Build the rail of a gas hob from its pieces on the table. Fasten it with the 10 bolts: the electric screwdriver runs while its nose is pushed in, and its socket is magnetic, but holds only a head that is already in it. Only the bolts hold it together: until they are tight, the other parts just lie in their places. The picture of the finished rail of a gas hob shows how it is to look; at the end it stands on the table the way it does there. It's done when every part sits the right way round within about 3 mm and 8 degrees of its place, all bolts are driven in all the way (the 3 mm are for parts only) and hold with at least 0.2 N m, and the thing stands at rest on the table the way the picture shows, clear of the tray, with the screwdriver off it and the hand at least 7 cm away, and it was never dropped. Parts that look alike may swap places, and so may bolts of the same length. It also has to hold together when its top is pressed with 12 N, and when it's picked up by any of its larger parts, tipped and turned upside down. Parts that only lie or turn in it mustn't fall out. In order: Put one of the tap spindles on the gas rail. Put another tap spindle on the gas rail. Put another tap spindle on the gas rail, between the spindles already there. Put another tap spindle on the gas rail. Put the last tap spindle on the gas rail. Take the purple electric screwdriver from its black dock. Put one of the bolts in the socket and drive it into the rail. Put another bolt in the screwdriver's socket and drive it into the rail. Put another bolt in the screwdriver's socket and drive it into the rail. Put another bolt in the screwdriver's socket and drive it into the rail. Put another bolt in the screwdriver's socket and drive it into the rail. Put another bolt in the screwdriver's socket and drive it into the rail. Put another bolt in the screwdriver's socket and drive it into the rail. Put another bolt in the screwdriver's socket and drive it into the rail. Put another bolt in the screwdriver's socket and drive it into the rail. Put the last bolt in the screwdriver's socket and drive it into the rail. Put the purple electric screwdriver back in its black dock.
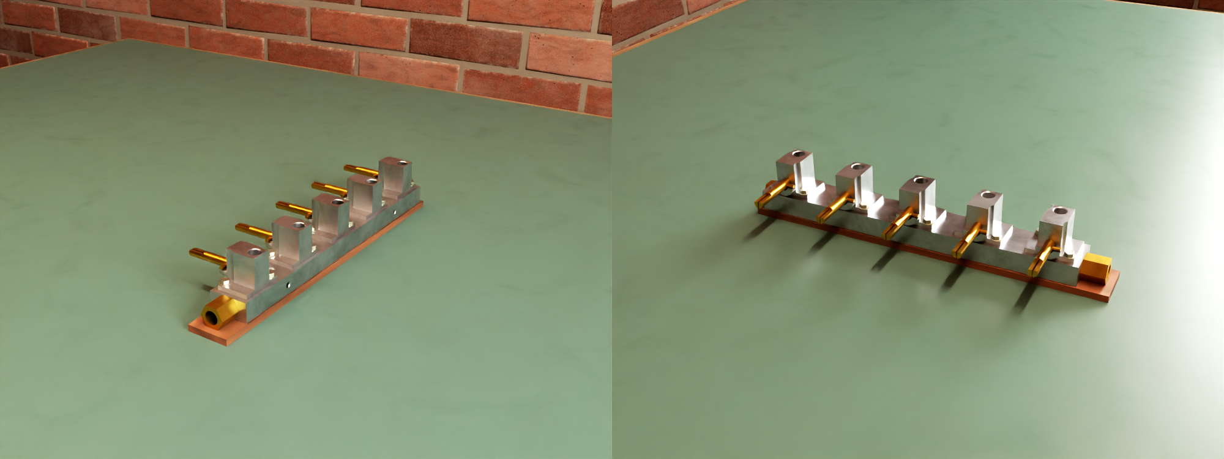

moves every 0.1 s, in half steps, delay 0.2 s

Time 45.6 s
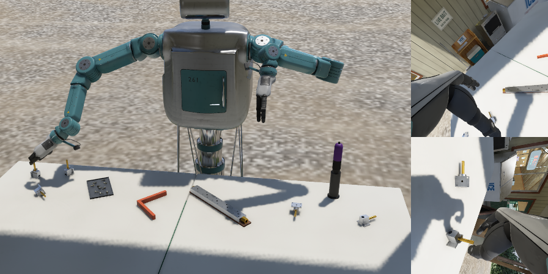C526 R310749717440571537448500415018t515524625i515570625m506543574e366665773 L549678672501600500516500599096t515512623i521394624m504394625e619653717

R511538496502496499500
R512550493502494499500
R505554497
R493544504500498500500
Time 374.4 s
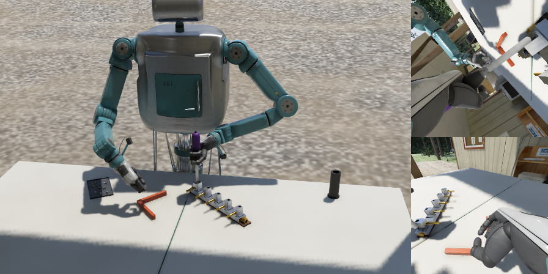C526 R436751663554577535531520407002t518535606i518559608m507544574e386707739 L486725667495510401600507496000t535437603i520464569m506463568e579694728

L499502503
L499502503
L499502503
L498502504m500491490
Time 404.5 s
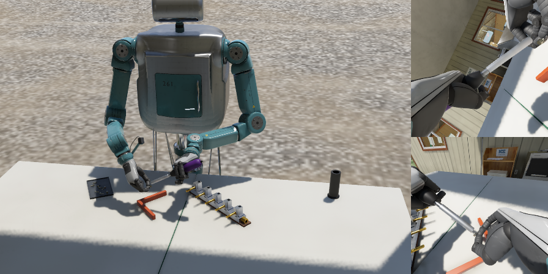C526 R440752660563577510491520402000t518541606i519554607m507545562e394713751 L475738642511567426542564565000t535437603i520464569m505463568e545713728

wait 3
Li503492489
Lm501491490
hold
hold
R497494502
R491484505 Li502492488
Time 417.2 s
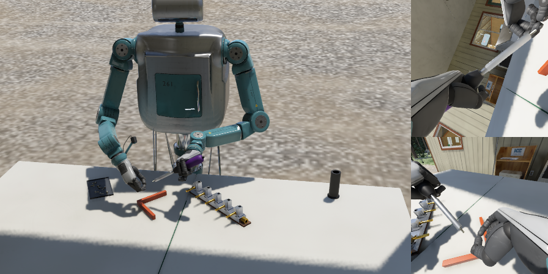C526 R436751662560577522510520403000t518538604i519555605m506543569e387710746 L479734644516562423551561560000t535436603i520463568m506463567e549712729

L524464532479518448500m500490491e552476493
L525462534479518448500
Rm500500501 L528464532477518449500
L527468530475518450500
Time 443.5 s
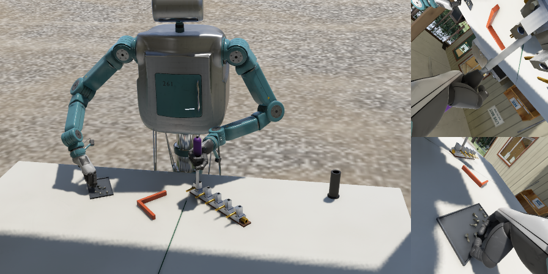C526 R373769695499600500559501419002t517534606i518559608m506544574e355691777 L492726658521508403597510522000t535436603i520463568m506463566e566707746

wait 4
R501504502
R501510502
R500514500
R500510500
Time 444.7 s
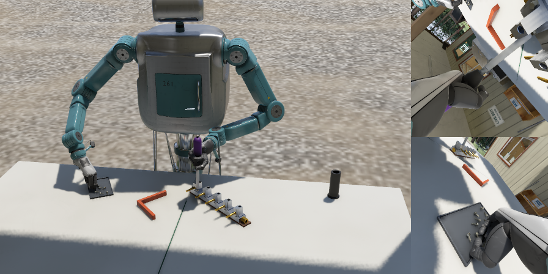C526 R373771694499600499559500419002t517534606i518559607m506544574e356692777 L492726658521508403597510522000t535436603i520463568m506463566e566707746

hold
Rt500502499i500499500m500500499
Rt500504498i500497499m500500497
R499504503t500505497i500495498
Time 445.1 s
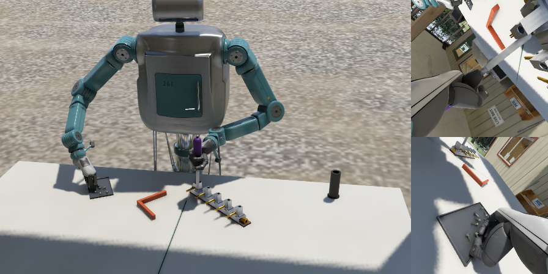C526 R373770694499600500559500419001t518535606i519559607m506544574e356692777 L492726658521508403597510522000t535436603i520463568m506463566e566707746

Rm500500497
Rt500503499m500500497
Rm500500497
R500504500i500497500m500500497
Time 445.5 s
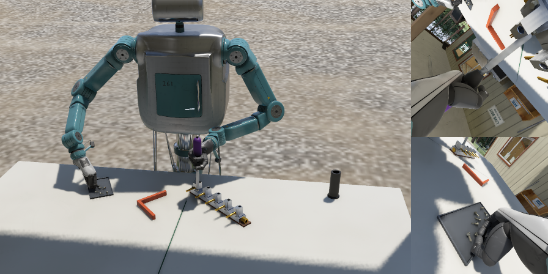C526 R373771695499600500559501419000t518539604i519555606m506544570e356692777 L492726658521508403597510522000t535436603i520463568m506463566e566707746

Rt500503499m500500497
Rm500500497
Rm500500497
Rt501504499i501497499m500500497
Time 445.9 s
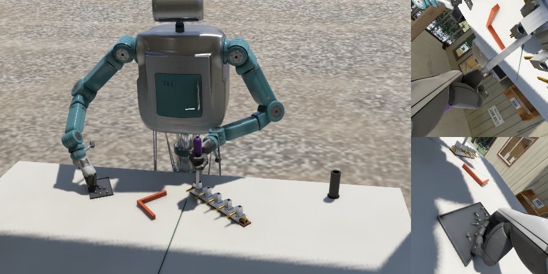C526 R373771694499600500559500419000t518540605i519554606m506544567e356692777 L492726658521508403597510522000t535436603i520463568m506463566e566707746

Rm500501498
hold
Rm500501499
hold
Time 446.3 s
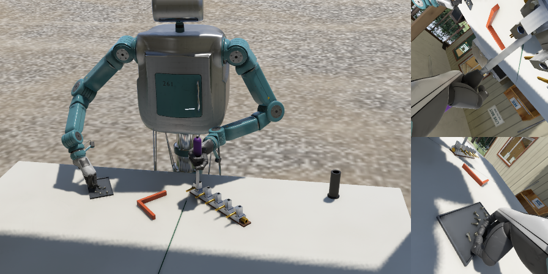C526 R373771694499600500559500419000t518540605i520554606m507544563e356692777 L492726658521508403597510522000t535436603i520463568m506463566e566707746

hold
Re492492495
hold
hold
hold
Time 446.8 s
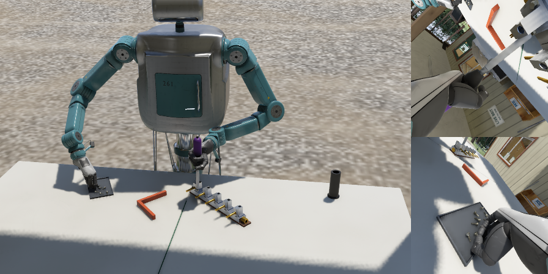C526 R373771694499600500559500419000t518540605i520554606m506545563e356691776 L492726658521508403597510522000t535436603i520463568m506463566e566707746

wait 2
L500498500
R501502502 L500492500
R501498502 L500484500
R501488502 L499474498505500504500
R502476499i500496498 L495466496507498508500
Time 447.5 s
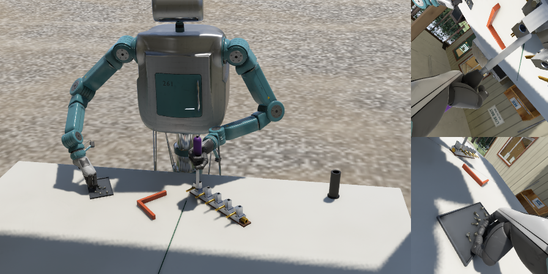C526 R373771694499600500559501419000t518540605i520555607m507545563e355691776 L492725658521508403597510522000t535436603i520463568m506463566e566707746

R514464492502504496500t500504498 L485476490512492521500
R528460484505510492500i500496498 L476496484517488532500
R547466470508518486500 L472516477522486541500
R569476459511526480500 L472528472524484544500
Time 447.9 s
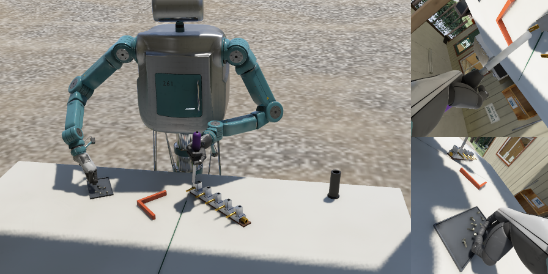C526 R375765694500600501557501418000t518540605i519554607m507545563e353689777 L490720656524516404595519527000t535436603i520463568m506463566e565707745

R581484452514532476500 L472532472523482547500
R586488449513532474500 L472532472521482548500e441520498
R583490451513530474500 L473532474519482549500
R580492455514530476500 L473532474518482550500
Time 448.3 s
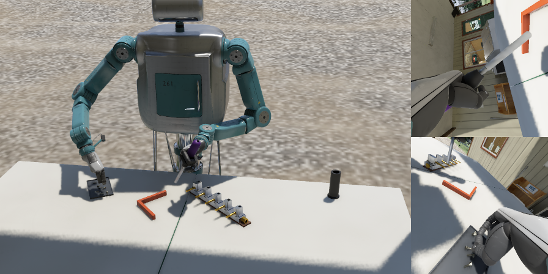C526 R391760685517598508540501408000t518540605i519554607m507545563e358694772 L484727650526540412580543543000t535436603i520463568m506463566e552713746

R579492453514530476500 L472530477518482550500e451508484
R583494451514532476500 L477530476516482546500e471502466
R589492450515532475500 L483522480510486533500e484500465
R592490451515530475500 L490512487507492519500
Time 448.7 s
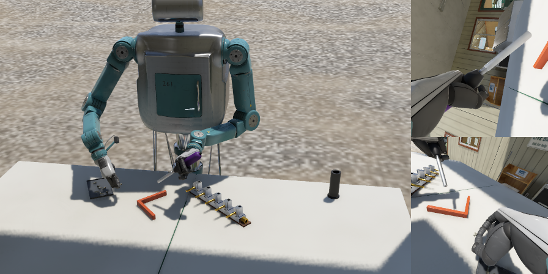C526 R409758675537592512519505402000t518540605i519554607m507545563e369704764 L478734645520559421553561559000t535436603i520463568m506463566e540716744

R588488456515528475500 L494506494503496510500e500498484
R583488463514528476500 L498502497501498506500
R569484471509520483500 L499500498m500490492e506498490
R552482481506512490500
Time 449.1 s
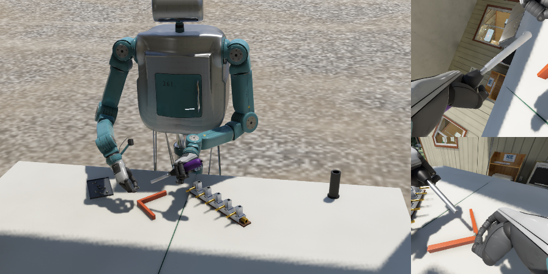C526 R429755664556582512499516401000t518540605i519554607m507545563e384711755 L476738642516564425541565564000t535436603i520463568m506463566e537716739

R532486488
R519492493502502499500 Lm500490491
R512496497500502500500
R509498499
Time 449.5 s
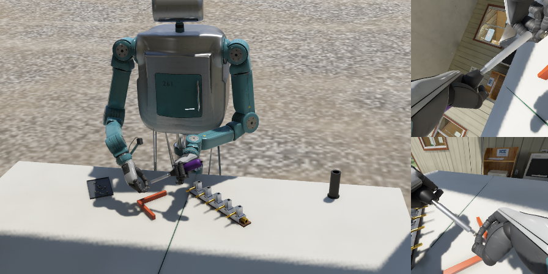C526 R439752660563577511492520402000t518540605i519554607m507545563e393713750 L476738642515564425541565564000t535436603i520463568m505462567e538715737

hold
hold
hold
R500500500502500499500
hold
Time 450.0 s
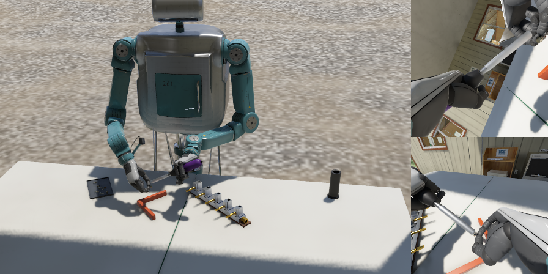C526 R441752660563577510491520402000t518540605i519554607m507545563e394713750 L476738642515564425541565564000t535436603i520463568m505462567e538715738

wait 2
Rt501506497i501494497m500500501 Li502492490
Rt501511494i502489494
Rt502514492i503487492
Ri503487491
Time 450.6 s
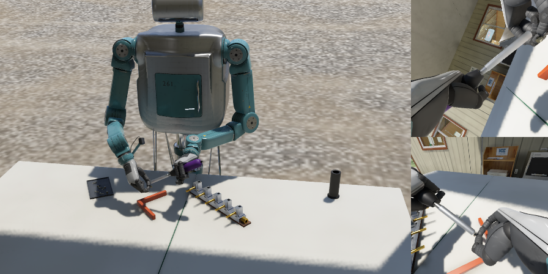C526 R441752660563577511491521403000t518540605i519554607m507545563e394713750 L476738642515564425541565564000t535436603i520463568m505462567e538715738

Rt502515491i503486491
Rm500500499 Lm500491490
hold
Ri503486490
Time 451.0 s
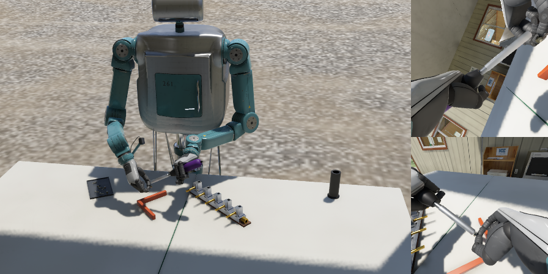C526 R441752660563577511491521403000t518541606i519554607m507545563e394713750 L476738642515564425541565564000t535436603i520463568m505462567e538715738

hold
hold
hold
hold
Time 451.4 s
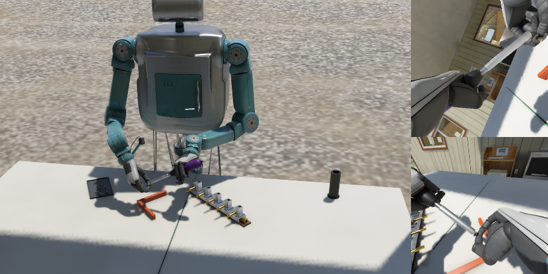C526 R441752660563577511491521403000t518541606i519554608m507545563e394713750 L476738642515564425541565564000t535436603i520463568m505463566e538715738

Lm501490491
Li501492489
hold
hold
hold
Lm500490491
hold
hold
hold
hold
hold
hold
Lm500490491
hold
hold
hold
hold
hold
hold
hold
hold
Li501492490
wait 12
Li502492490
hold
hold
hold
hold
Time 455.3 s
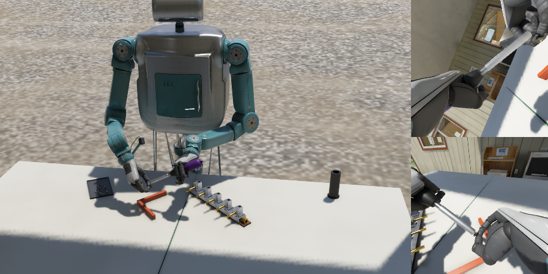C526 R441752660563577511491521403000t518541606i519554608m507545563e394713750 L476738642515564425541565564000t535436603i520463568m505463567e538715738

R498492504
R492480507
R491480508
R494488506
R498492501
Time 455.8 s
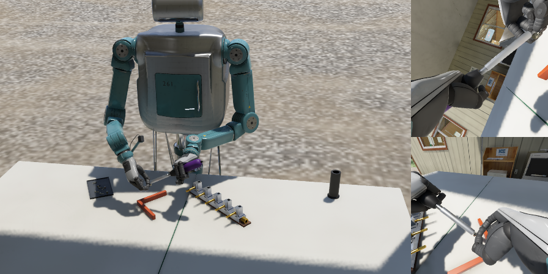C526 R440749661563577510491520402000t518541606i519554608m507545563e393713751 L476738642515564425541565564000t535436603i520463568m505463567e538715738

R503494498
R506494499
R509496499
R511494498
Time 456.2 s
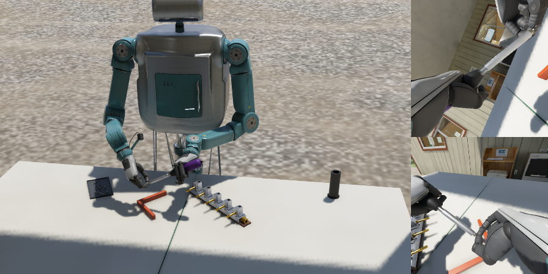C526 R440748661563577511491520403000t518541606i519554608m507545563e393713751 L476738642515564425541565564000t535436603i520463568m505463567e538715738

R511492498
R514490496
R516490495 Li501492490
R517490497
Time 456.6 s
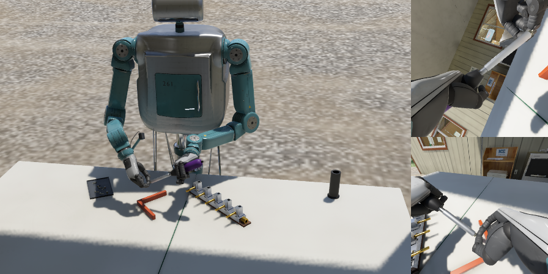C526 R441747661563577511491521403000t517541606i519554608m507545563e393713751 L476737642515564425540565564000t535436603i520463568m505463567e538715737

R515492498e500500496
hold
hold
R503496501
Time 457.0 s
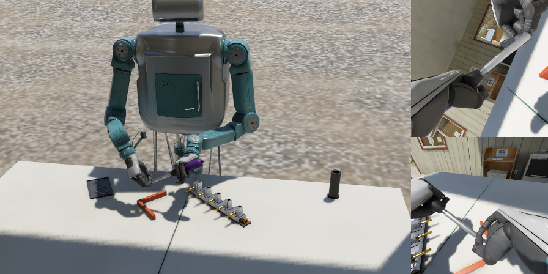C526 R442746661563577511491521403000t517541606i519554608m507545563e394713750 L477737642515564425540565564000t535436603i520463568m505463567e539715737

R497500502
R497502502t503514491
hold
Li501492489
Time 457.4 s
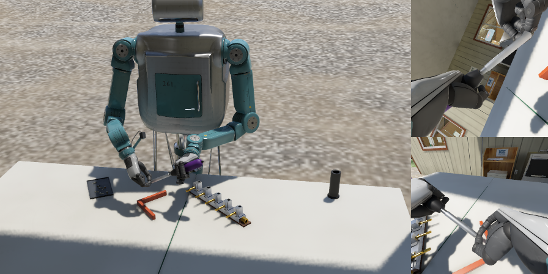C526 R442746661563577511491521403000t518541606i519554608m507545563e393713750 L476738642515564425540565564000t535436603i520463568m505463567e539715737

hold
hold
hold
hold
hold
hold
hold
hold
Li502492490
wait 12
Ri503485489
hold
hold
hold
Rt504514491
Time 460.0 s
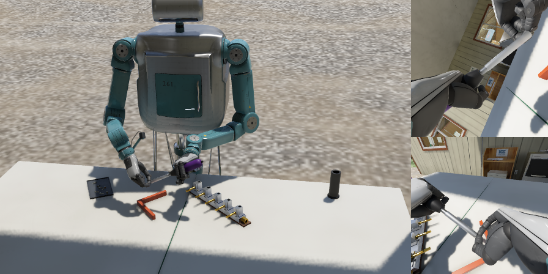C526 R441746661563577511491521403000t518541606i519554608m507545563e393713750 L476738642515564425540565564000t535436603i520463568m505463567e538715737

hold
hold
hold
hold
hold
hold
hold
hold
hold
hold
hold
hold
hold
Li501492489
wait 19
Li502492490m501490491
hold
hold
hold
hold
Lm500490491
hold
hold
hold
hold
hold
hold
hold
Li501492489
hold
hold
Lm500490491
hold
hold
hold
hold
hold
hold
hold
hold
Rt504514492
R504500500t502507496i501492495
Rt500500499i500499500
Rt500499500i500501500
Rt500498500i500502500
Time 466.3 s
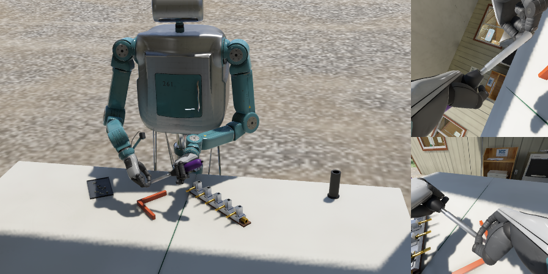C526 R442746661563577511491521403000t517541606i519554608m507545562e393713750 L476738642515564425540565564000t535436603i520463568m505463567e538715737

Rt500498500i500503500 Li501492490
Rt501497500i500504500
Rt501495500i500506500m500499504
R502498499i499505500m500499506
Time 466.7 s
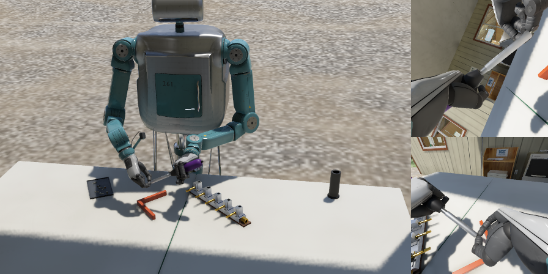C526 R442747661563577511491521403000t517539606i519556608m507545562e393713750 L476738642515564425541565564000t535436603i520463568m505463567e538715737

Ri499502500m500500506
Rt500498501m500500506
R494504501500498500500t500499501i500499500m500500506
R486508504500496500500m500500502 Li502492490
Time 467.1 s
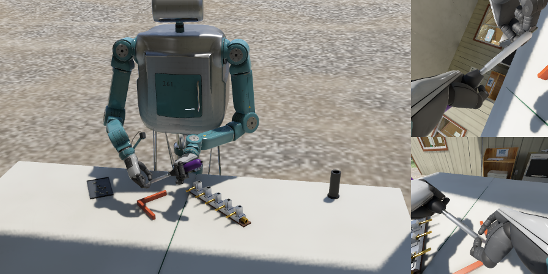C526 R442746661563577511491520402003t518534606i518561608m507544569e393713750 L476738642515564425541565564000t535436603i520463568m505462567e538715738

R479514503500490500500t500502499m500500503 L504496500
R476518503500478500500t500504498i500497498m499500500 L511492498501500497500
R477516500499474498500t500506497i501495497m500500497 L521484504497502488500
R481512499499478498500t500506497i501494497m500500497 L530474512493504476500
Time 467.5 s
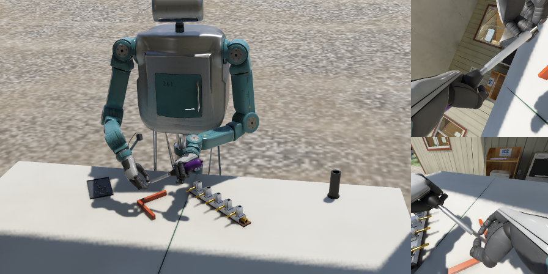C526 R439748662562577514497521402003t518534606i518560608m507544573e391712750 L477737642516564425541565564000t535436603i520463568m505462567e538715738

R488506500498486501500m500500497 L536466523490504464500
R496502500500494500500t500496503i499503503m500499503 L539462531487504454500
R500500500500498500500 L541464534486506448500
Ri499504502 L545466536486506445500
